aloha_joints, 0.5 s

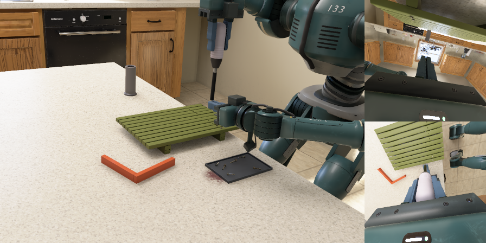R joints 105 14 -83 81 -77 102 -22, 470 -21 282, 1 0 -100, -100 0 -1, 33. L joints 47 36 -63 89 -41 45 -86, 471 -11 118, 0 -99 -12, 100 0 0, 2. Torso joints 321. Base. Camera 1110 766 490, -52 -76 -39, -84 54 7
[0.821, 0.625, -1.097, 1.545, -0.722, 0.790, -1.499, 0.02, 1.835, 0.252, -1.447, 1.408, -1.348, 1.787, -0.376, 0.30, 0.321, 0.000, 0.000, 0.000]

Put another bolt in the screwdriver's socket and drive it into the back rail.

[0.837, 0.632, -1.097, 1.564, -0.722, 0.783, -1.476, 0.00, 1.835, 0.251, -1.448, 1.408, -1.347, 1.788, -0.375, 0.00, 0.321, 0.000, 0.000, 0.000]
